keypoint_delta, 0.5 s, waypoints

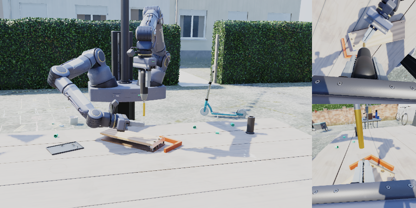R -59 430 1377, 95 18 25, 25 0 -97, 2. L -48 236 1382, 0 100 0, -67 0 74, 36. Base. Camera 538, 0 23 97, 100 -2 0

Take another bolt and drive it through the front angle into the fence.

R499503500502493496500494505 L500500501512500488489500512 B500500500
